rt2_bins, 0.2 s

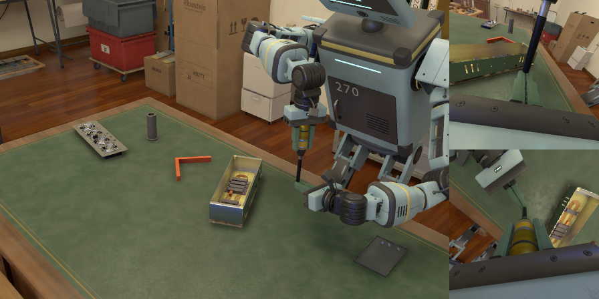R 500 54 251, 2 3 -100, 89 -46 0, 32. L 501 62 115, -17 -97 -17, -99 17 0, 1. Base. Camera 1550 775 918, -62 -62 -48, -71 70 2

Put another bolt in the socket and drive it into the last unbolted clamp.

0 128 128 128 128 128 128 254 128 128 128 128 128 128 255 128 128 128
